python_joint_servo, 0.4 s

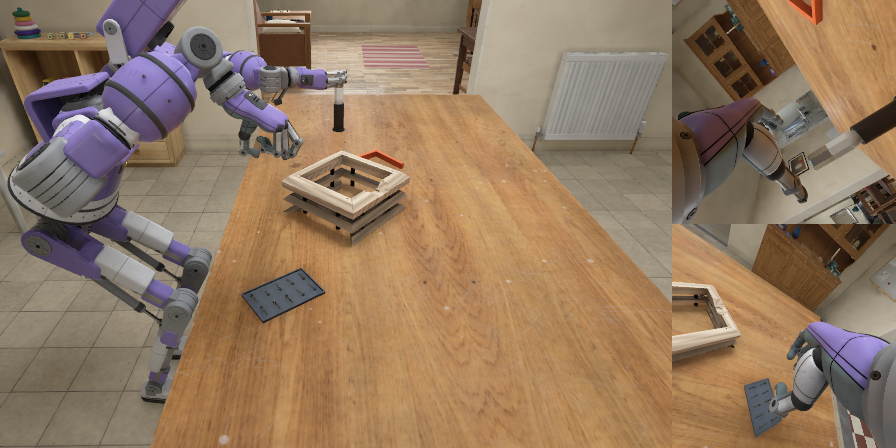R joints 134 77 -66 121 -101 95 -130, 471 -320 272, 0 0 -100, 99 -17 0, 26, tips 16 18 106, 16 75 107, 6 44 74, -10 40 66. L joints 99 79 -72 122 -6 -66 3, 585 441 221, 48 87 -4, -87 49 4, 96, tips 15 13 123, 21 -106 124, 4 -107 125, -12 -106 122. Torso joints 294. Base. Camera 577 -1084 638, 2 83 -56, 100 -2 1
right.servo_j([2.342, 1.347, -1.149, 2.114, -1.755, 1.653, -2.264])
right.gripper.move(0.026)
right.move_thumb(0.016, 0.018, 0.106)
right.move_index(0.016, 0.075, 0.107)
right.move_middle(0.006, 0.044, 0.074)
right.move_ring(-0.010, 0.040, 0.066)
left.servo_j([1.725, 1.383, -1.258, 2.130, -0.112, -1.153, 0.047])
left.gripper.move(0.096)
left.move_thumb(0.015, 0.013, 0.123)
left.move_index(0.021, -0.106, 0.124)
left.move_middle(0.004, -0.107, 0.125)
left.move_ring(-0.012, -0.106, 0.122)
torso.move(0.294)
base.move(0.000, 0.000, 0.000)

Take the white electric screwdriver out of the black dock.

right.move_ring(-0.010, 0.041, 0.065)
left.servo_j([1.696, 1.380, -1.270, 2.125, -0.152, -1.153, 0.081])
left.move_index(0.021, -0.106, 0.125)
left.move_ring(-0.012, -0.107, 0.122)
